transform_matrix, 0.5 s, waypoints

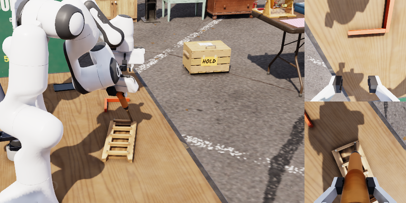R 440 69 204, 36 29 -88, 76 -64 10, 34. L 549 443 169, 0 0 -100, -97 25 0, 40. Camera 110 -1511 940, 26 86 -43, 96 -28 2
right matrix: 0.540 0.758 0.365 0.440 0.707 -0.644 0.292 0.069 0.456 0.100 -0.884 0.204; gripper: 0.034
left matrix: -0.254 -0.967 -0.002 0.549 -0.967 0.254 -0.004 0.443 0.005 0.001 -1.000 0.169; gripper: 0.040

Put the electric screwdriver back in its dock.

right matrix: 0.628 0.703 0.334 0.436 0.652 -0.710 0.267 0.056 0.425 0.050 -0.904 0.236; gripper: 0.000
left matrix: -0.254 -0.967 -0.001 0.549 -0.967 0.254 -0.003 0.444 0.003 0.000 -1.000 0.169
